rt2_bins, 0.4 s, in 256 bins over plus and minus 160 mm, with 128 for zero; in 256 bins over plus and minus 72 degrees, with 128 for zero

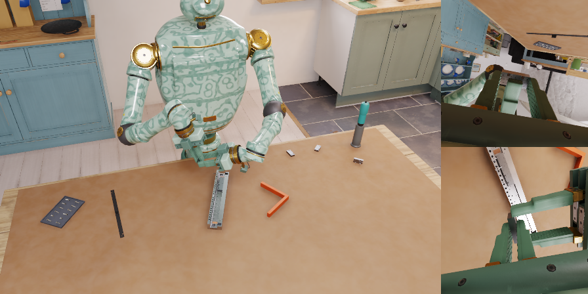R 440 -112 198, 16 31 -94, 47 81 35, 9. L 447 -98 195, -47 -81 -36, 87 -50 -1, 39. Base. Camera 1578 -330 1108, -78 21 -60, 27 96 -1

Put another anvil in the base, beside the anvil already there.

0 128 128 128 127 128 128 202 128 128 128 128 128 128 179 128 128 128
